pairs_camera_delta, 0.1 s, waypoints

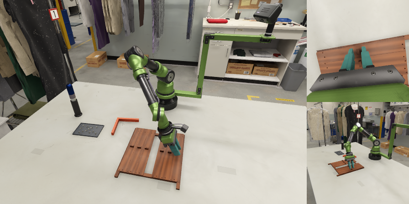R 111 227 827, 42 80 42, -21 54 -81, 24. Camera 691, -2 -83 -56

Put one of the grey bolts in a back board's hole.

position x=-31 y=-41 z=-16 rotation rx=+0.6 ry=+0.3 rz=-0.5
